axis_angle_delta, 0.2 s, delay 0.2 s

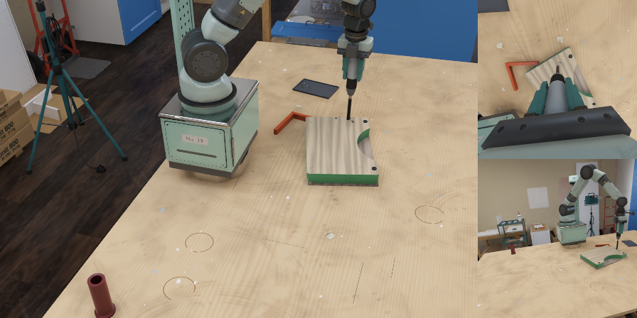R 349 281 970, 0 0 -100, 100 -8 0, 32. Camera 557 -1236 1749, -30 76 -58, 94 34 -5

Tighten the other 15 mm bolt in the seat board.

position: 0.0 0.0 0.1; gripper: 0.0
